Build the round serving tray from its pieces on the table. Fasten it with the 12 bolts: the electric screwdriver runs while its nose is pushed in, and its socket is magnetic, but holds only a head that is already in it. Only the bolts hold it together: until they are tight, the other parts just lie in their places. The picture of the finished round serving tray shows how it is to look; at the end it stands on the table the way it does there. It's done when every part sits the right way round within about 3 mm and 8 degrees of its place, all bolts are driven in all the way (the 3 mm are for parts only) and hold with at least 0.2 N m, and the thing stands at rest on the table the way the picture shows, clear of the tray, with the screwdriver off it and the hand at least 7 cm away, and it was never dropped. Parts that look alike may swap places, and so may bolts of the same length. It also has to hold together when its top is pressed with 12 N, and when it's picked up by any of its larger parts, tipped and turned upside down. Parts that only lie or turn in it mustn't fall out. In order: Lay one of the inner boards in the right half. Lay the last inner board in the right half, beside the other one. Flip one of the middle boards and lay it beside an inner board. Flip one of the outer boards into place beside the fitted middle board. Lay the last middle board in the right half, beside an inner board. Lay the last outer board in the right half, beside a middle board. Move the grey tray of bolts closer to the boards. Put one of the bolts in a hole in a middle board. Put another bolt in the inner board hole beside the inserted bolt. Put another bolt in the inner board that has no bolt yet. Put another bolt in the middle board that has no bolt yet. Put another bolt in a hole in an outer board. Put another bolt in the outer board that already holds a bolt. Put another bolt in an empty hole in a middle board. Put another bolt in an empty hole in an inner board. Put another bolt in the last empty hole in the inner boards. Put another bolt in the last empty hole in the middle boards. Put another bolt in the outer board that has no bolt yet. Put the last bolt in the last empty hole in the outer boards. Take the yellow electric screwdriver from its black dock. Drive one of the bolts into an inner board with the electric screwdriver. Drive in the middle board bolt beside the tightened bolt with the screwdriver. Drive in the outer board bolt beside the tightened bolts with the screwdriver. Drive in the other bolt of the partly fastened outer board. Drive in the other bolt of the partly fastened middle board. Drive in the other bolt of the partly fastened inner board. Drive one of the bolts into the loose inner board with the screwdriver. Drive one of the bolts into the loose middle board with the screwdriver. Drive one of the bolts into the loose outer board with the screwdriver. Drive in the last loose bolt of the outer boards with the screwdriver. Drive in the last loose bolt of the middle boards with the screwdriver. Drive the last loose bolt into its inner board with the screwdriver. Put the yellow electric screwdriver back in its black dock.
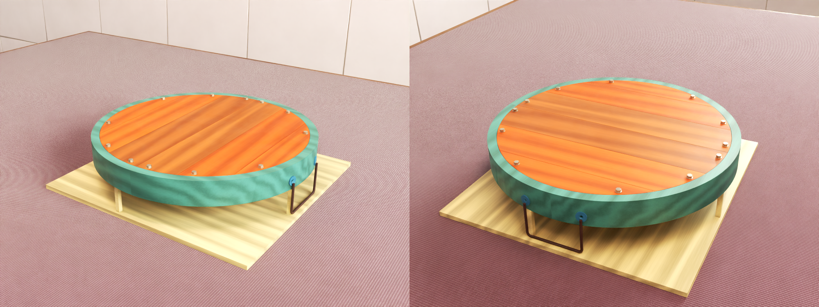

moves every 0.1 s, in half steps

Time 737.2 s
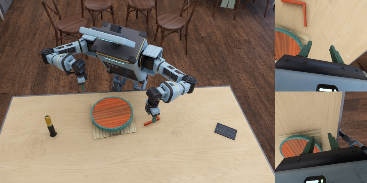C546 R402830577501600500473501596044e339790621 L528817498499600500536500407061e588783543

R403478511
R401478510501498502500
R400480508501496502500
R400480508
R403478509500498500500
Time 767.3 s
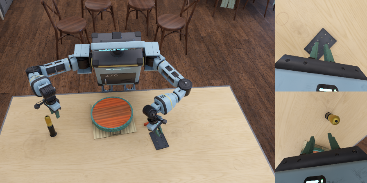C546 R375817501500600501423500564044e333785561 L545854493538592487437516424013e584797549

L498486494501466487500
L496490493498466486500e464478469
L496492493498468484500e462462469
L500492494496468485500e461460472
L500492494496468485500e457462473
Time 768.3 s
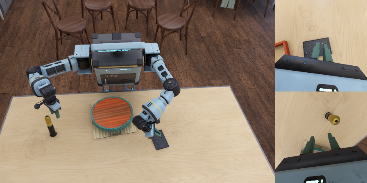C546 R375817501500600501423500564044e333786561 L544851489565575513499518402013e560783534

L498500494490472480500e446494484
L498506494490472480500
L498514494491474477500
L498518494491474477500
L498526494490476478500
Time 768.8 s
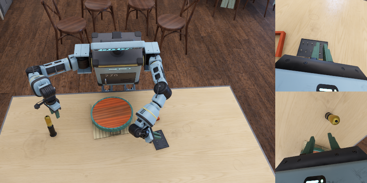C546 R375817501500600501423500564044e333784561 L544853487574562525528506404013e546787531

L498540494491484484500
L498550494495490489500
L499558496
L499556498
L499550498
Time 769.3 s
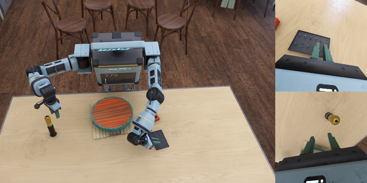C546 R375817501500600501423500564044e333784561 L543868486576558529535501406013e535801531

L499540498
L500530500
L500520500
L500510500
hold
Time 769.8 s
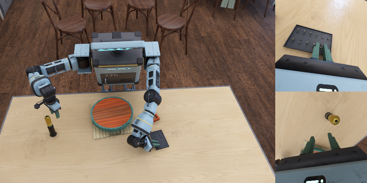C546 R375817501500600501423500564044e333784561 L543873486577558528534501406013e531807533

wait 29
L500502500500500500487
hold
hold
hold
hold
hold
hold
hold
hold
hold
hold
hold
hold
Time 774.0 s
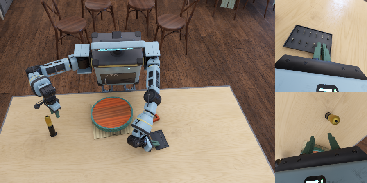C546 R375817501500600501423500564044e333784561 L543873486577557528534500406006e531807533

L498486501
L497460503
L492434509498500509500
L481424514500502521500e570418490
L466430520500502529500e562416497
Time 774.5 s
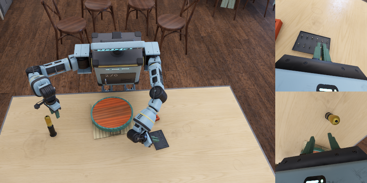C546 R375817501500600501423500564044e333785561 L541861487573563527533502406006e541794531

L450446529499502534500e549426503
L435458535498502536500
L423470543498504538500
L416476549498504536500e530474510
L411484553497504534500
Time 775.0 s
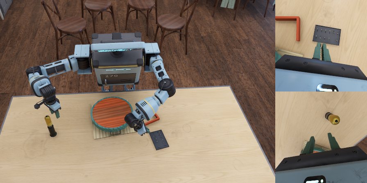C546 R375817501500600501423500564044e333785561 L523850498550584522527510404006e553781532

L405488552497504532500
L403494553497504532500e504498501
L405492552496506530500
L407492554496506528500
L405494554496504528500
